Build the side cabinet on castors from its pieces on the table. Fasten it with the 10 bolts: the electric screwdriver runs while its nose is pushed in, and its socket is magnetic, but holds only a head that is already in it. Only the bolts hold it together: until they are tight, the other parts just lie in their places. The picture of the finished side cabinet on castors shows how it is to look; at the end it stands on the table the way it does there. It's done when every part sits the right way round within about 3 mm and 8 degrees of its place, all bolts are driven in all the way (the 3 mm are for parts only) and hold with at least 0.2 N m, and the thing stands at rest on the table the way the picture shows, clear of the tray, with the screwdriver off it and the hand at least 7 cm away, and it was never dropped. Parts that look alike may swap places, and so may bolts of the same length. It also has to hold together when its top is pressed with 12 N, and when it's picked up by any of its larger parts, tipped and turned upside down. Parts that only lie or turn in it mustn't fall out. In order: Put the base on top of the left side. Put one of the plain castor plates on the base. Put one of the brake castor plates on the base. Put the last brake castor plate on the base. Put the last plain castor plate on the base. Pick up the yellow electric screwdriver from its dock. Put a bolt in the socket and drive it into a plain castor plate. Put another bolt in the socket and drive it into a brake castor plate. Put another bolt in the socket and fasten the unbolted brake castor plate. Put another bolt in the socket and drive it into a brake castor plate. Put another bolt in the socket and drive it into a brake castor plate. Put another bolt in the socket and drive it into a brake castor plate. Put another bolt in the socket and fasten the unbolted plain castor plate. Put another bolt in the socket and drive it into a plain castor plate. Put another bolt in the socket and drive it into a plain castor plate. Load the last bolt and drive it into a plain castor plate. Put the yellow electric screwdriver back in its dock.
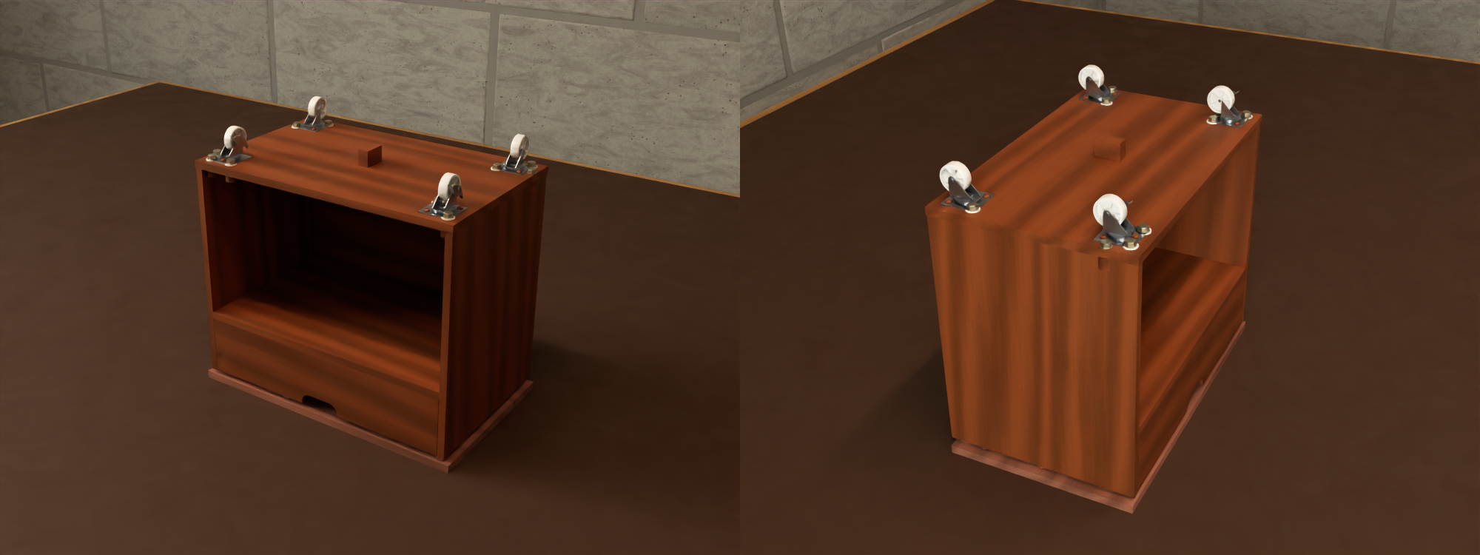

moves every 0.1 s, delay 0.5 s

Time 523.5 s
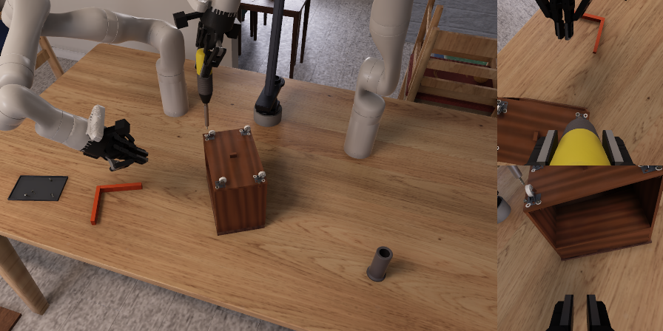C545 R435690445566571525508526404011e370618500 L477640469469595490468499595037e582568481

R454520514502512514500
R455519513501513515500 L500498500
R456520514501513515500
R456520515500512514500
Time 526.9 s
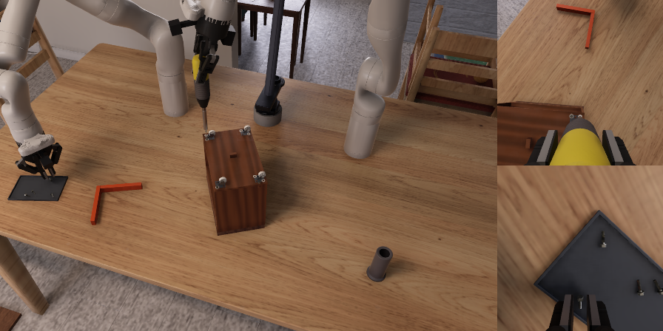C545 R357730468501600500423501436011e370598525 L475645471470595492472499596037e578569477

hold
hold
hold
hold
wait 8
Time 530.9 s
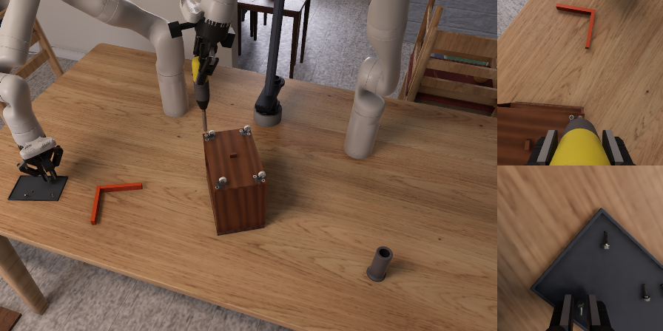C545 R357733468501600500423501436011e369600524 L475646471470595492472499596037e578569477

L500498500
R500501500500500501489
hold
hold
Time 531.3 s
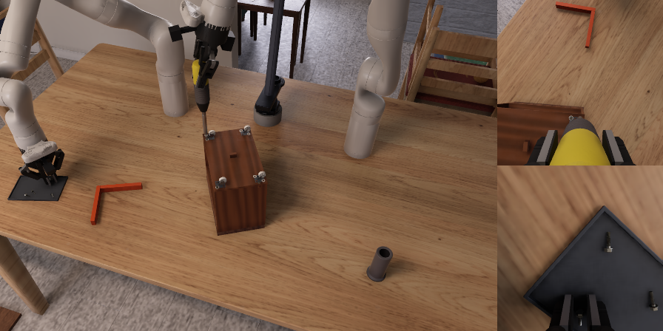C545 R357736468501600500424501436011e368601523 L475648471470595492472499596037e578570477

hold
hold
hold
hold
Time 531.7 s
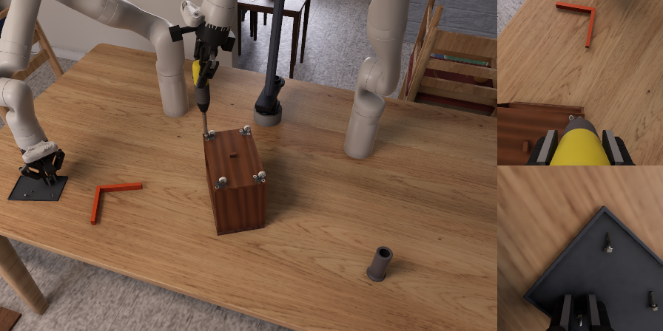C545 R357736468500600500424500436011e369601523 L475648471470595492472499596037e578570477

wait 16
R500499501 L500499500
R500497500 L500500500
R499495497 L500501500
R499495493 L500502500
R500497490 L501502500
R500499490 L501503500
R500501492
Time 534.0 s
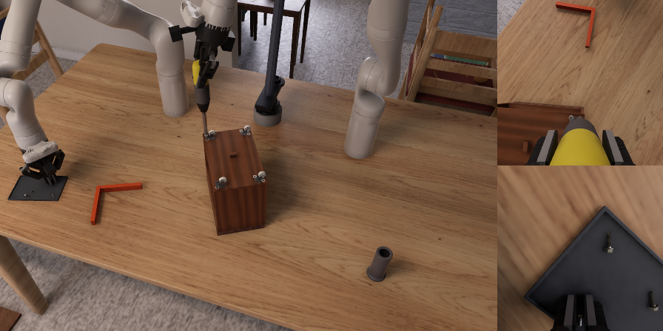C545 R357736468500600500424500436006e369601523 L475648471470595492472499596037e578570477

R499503494 L501503500
R500505498 L501504500
R500505500
R500504500 L500504500
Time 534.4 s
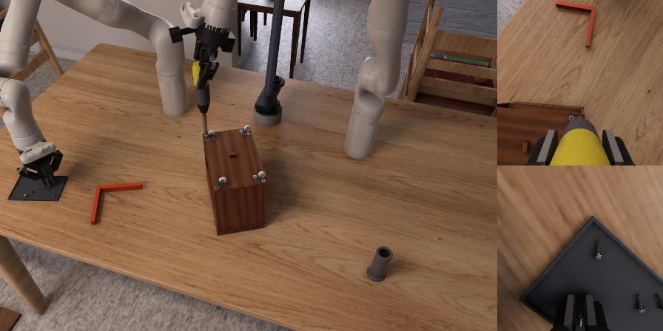C545 R357735465500600500424500436006e369601522 L475649471470595492472499596037e578570477

hold
hold
L500504500
hold
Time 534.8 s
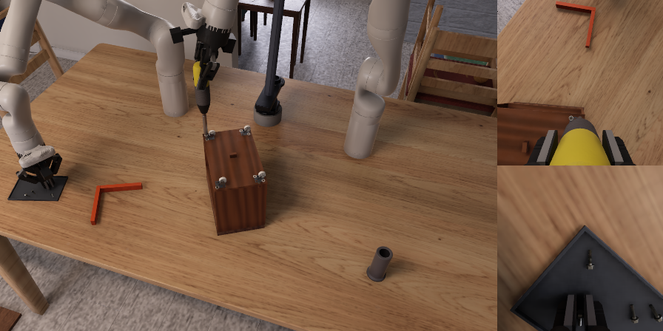C545 R356736463500600500424500436006e369603520 L475649471469595492472499596037e578569477

hold
hold
hold
hold
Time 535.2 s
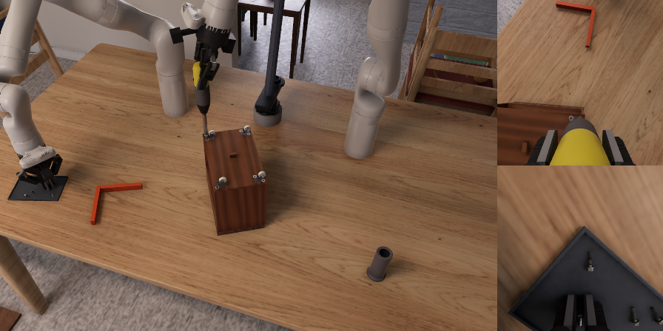C545 R356736463500600500424500436006e369603519 L475650471470595492472499596037e578569477

hold
hold
hold
hold
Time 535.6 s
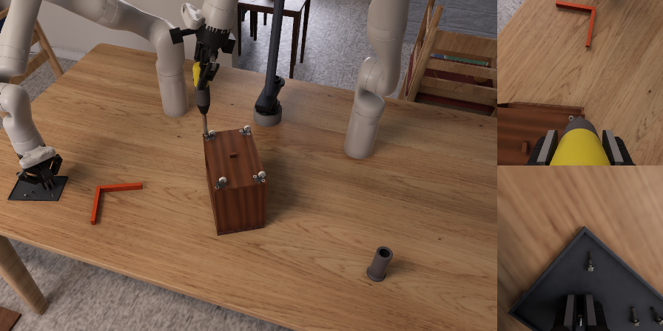C545 R356736463500600500424500436006e369603519 L475650471470595492472499596037e578569477

hold
hold
hold
hold
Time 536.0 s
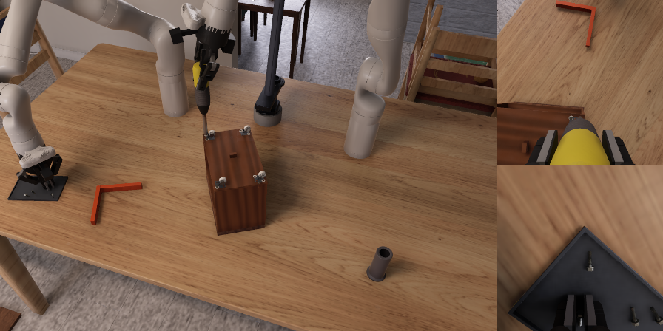C545 R356736463500600500424500436006e369603519 L475650471470595492472499596037e578569477

hold
hold
hold
hold
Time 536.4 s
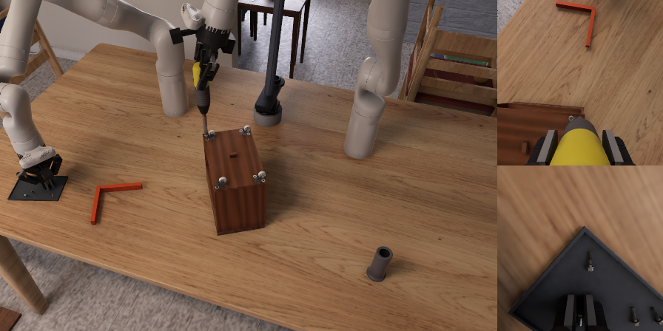C545 R356736463500600500424500436006e369603519 L475650471470595492472499596037e578570477

hold
hold
R500501501500500499515
R500501501500500499505
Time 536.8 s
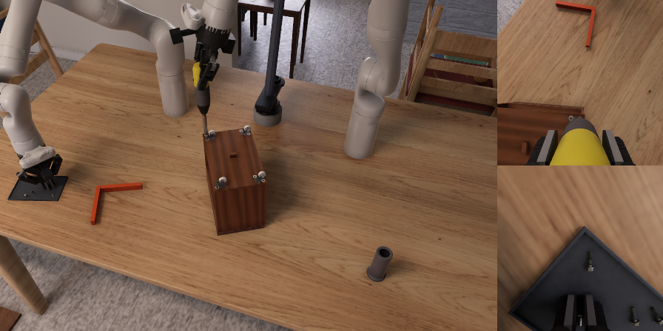C545 R356736463500600500424500436006e369603519 L475650471470595492472499596037e578569477

hold
hold
R500501500500500500500
hold
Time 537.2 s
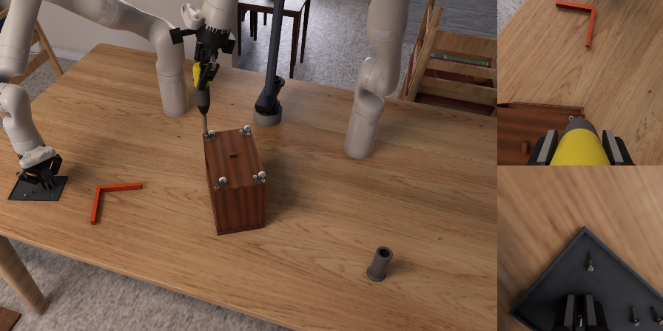C545 R356736463500600500424500435006e369603519 L475650471470595492472499596037e578569477

hold
R501498500
R500494500500500500503
R497487503500500500503
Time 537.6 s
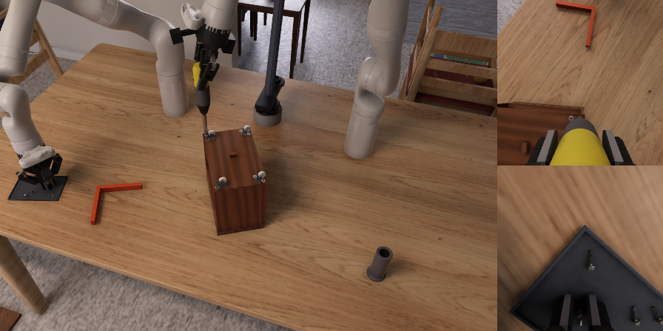C545 R356736463500600500424500436011e368603520 L475650471470595492472499596037e578569477

R493483507500500500503
R492486509500500500503
R493492508500500500495
R496497506
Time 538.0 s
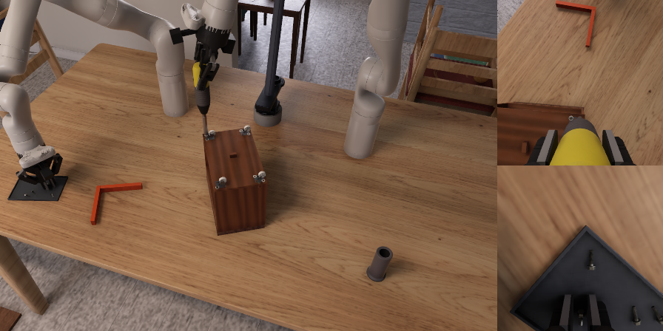C545 R357736464501600500424501436011e368603520 L475650471470595492472499596037e578569477

hold
hold
hold
hold
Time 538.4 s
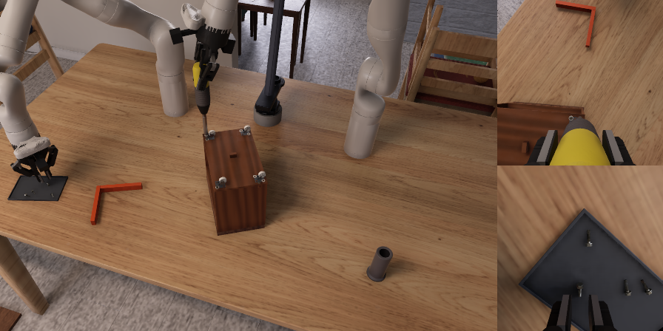C545 R354730466500600500424500436009e370600524 L475650471470595492472499596037e578570477

hold
hold
hold
hold
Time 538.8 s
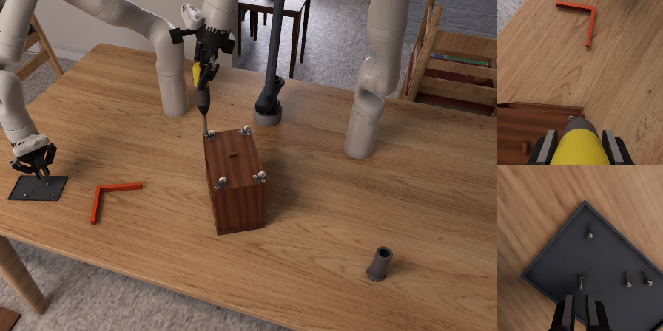C545 R353730467500600500424500436009e369599525 L475650471470595492472499596037e578570477

hold
hold
hold
hold
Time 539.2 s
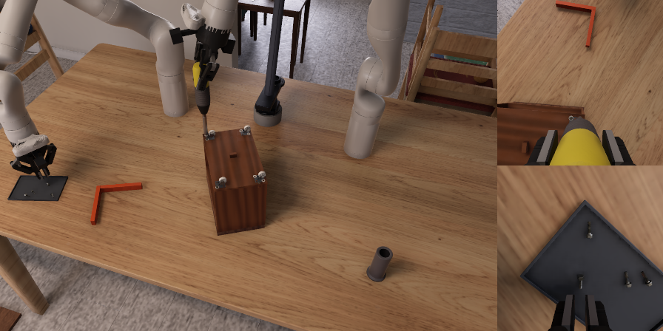C545 R353730467500600500424500436009e369599525 L475650471470595492472499596037e578570477

hold
hold
hold
hold
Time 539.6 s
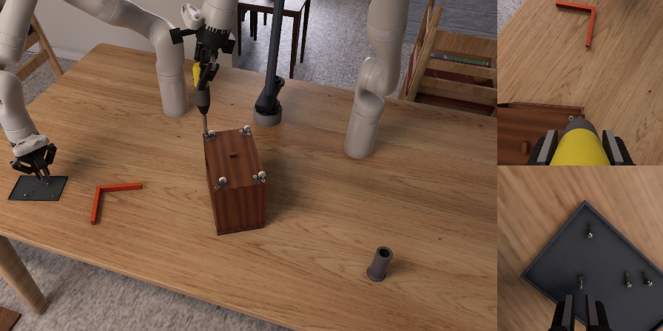C545 R353730467500600500424500436009e369599525 L475650471470595492472499596037e578570477

hold
hold
hold
hold
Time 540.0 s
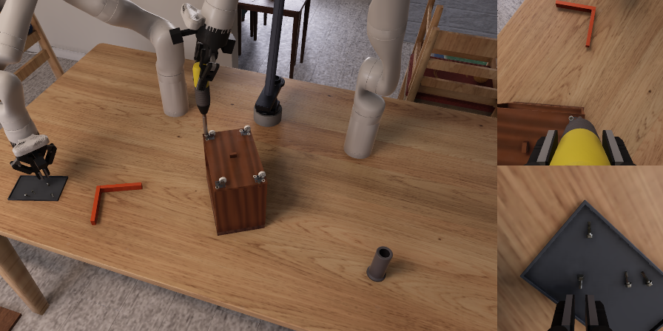C545 R353730467500600500424500436009e369599525 L475650471470595492472499596037e578570477

hold
R500503500
R500506500
R500511501
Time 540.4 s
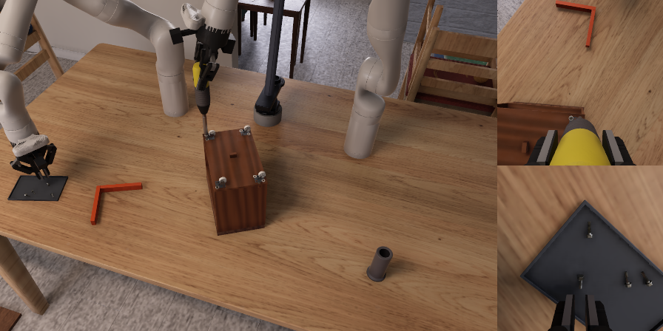C545 R353730467500600500424500436009e369599525 L475650471470595492472499596037e578570477

R499513500
R500513501
R500509500
R500506500
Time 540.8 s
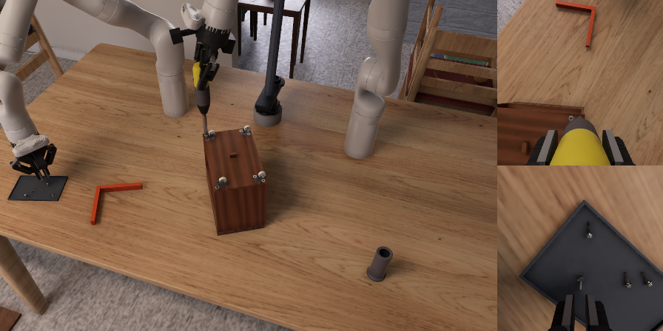C545 R353730467500600500423500436009e369599525 L475650471470595492472499596037e578569477

R500505500500501500500
hold
hold
R500502500500500500495
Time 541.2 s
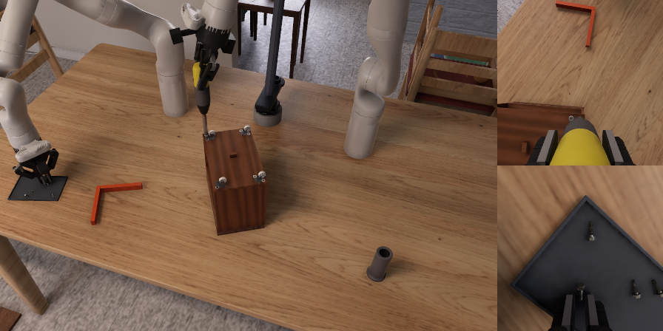C545 R353735468500600500424501436009e368602523 L475650471470595492472499596037e578569477

hold
hold
hold
hold
